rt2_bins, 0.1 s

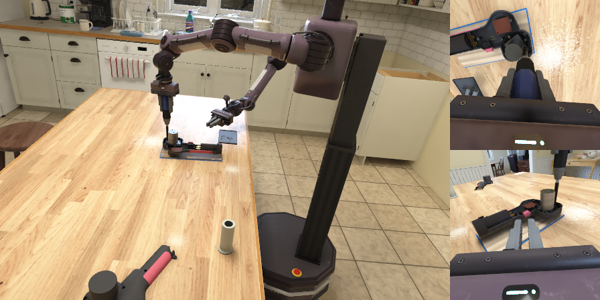R 493 39 95, 26 96 -13, 97 -26 0, 10. L 643 194 194, -4 -6 -100, 99 9 -4, 32. Base. Camera -20 1324 725, 27 -83 -48, -93 -36 9

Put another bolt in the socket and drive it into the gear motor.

0 128 128 128 128 128 128 232 128 128 128 128 128 128 255 128 128 128
